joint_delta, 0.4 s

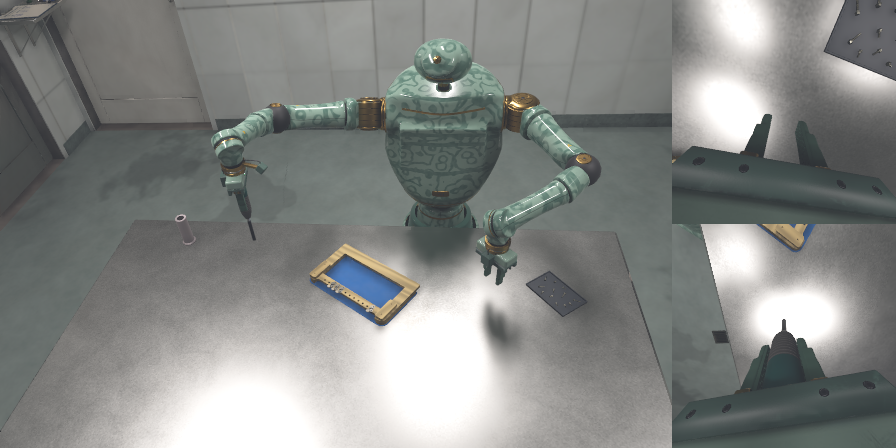R joints 131 69 -103 65 -137 135 -157, 496 -578 285, 0 0 -100, 98 21 0, 35. L joints 100 33 -98 90 -121 96 -18, 551 162 80, 0 0 -100, 72 70 0, 34. Torso joints 236. Base. Camera 1658 16 1282, -72 -20 -66, -17 98 -11

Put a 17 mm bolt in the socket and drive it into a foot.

R500500500495501498497490 L501498500501499501502500 B497590542
